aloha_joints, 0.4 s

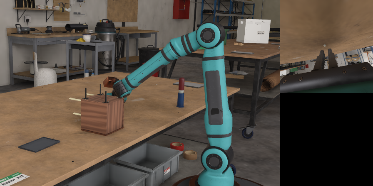R joints -8 3 126 -82 36 111, 733 -31 31, 66 -49 -58, 60 80 1, 12. Base. Camera -509 1653 555, 52 -83 -21, -84 -54 3
[-0.145, 0.050, 2.200, -1.432, 0.627, 1.929, 0.11, 0.000, 0.000, 0.000]

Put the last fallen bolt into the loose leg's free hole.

[-0.145, 0.059, 2.208, -1.455, 0.626, 1.956, 0.11, 0.000, 0.000, 0.000]
